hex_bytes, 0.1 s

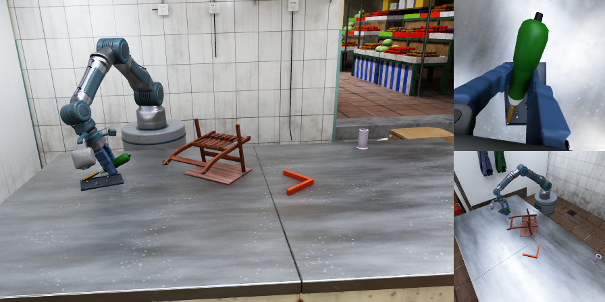R -438 492 1257, 35 93 14, 10 12 -99, 25. Base. Camera 534, -1 32 95, 100 3 0

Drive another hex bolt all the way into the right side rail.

7FB8087FC7617F8804FFF800800800
